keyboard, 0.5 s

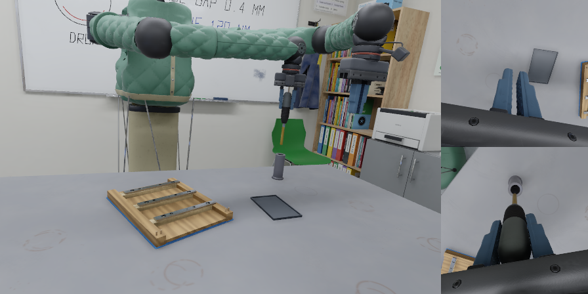R 258 69 1047, 0 100 0, 98 0 -20, 31. L 355 40 708, -1 100 0, -97 -1 -26, 8. Camera 362, 2 23 97, 100 -7 0

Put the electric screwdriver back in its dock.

R> d2 f12 w3 x31
